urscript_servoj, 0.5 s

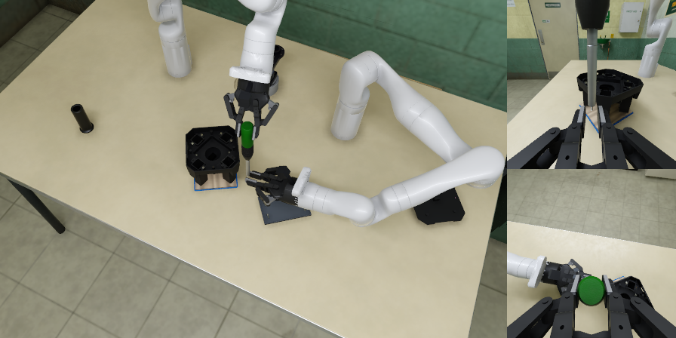R joints 42 31 -39 70 49 74 107, 442 147 1123, 52 11 -85, 19 -98 -1, 31. L joints -61 89 -70 110 2 40 106, 447 172 900, 0 -98 -20, -100 0 0, 17. Camera 1017 433 1987, -47 -22 -85, -43 90 1
servoj([0.7302, 0.5384, -0.6770, 1.2227, 0.8607, 1.2856, 1.8646]) # right
rq_move(164) # right
servoj([-1.0700, 1.5602, -1.2261, 1.9228, 0.0295, 0.6908, 1.8441]) # left
rq_move(204) # left

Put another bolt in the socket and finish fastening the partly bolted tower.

servoj([0.7299, 0.5376, -0.6776, 1.2209, 0.8601, 1.2873, 1.8658]) # right
rq_move(255) # right
servoj([-1.0824, 1.5597, -1.2234, 1.9156, 0.0366, 0.7071, 1.8510]) # left
rq_move(225) # left
